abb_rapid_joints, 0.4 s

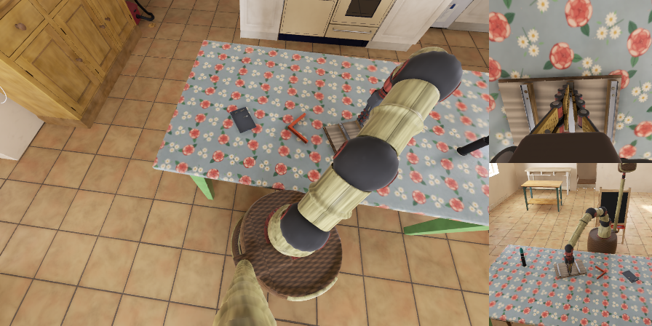R joints 58 38 26 65 0 51 -52, 410 -600 817, 0 -1 -100, -9 -100 0, 5. Torso joints 155. Base. Camera 32 165 1623, 38 -12 -91, -31 -95 0
MoveAbsJ [57.5,37.7,26.2,64.6,0.1,51.4,-52.1], vmax, fine, tool0;
g_MoveTo 5.3;
Set_torso [154.5];
Set_base [0.0,0.0,0.0];

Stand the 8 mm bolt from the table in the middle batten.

MoveAbsJ [57.6,37.8,26.4,64.6,0.1,51.1,-52.2], vmax, fine, tool0;
g_MoveTo 5.4;
Set_base [0.1,0.2,0.0];
